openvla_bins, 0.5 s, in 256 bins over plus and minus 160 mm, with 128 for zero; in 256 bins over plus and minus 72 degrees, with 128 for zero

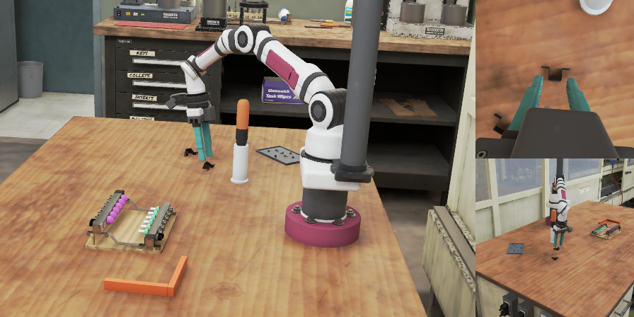R -91 -11 1966, 13 96 24, -39 27 -88, 33. Camera 652, 5 -95 -31

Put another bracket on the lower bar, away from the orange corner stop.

130 144 132 128 128 128 106
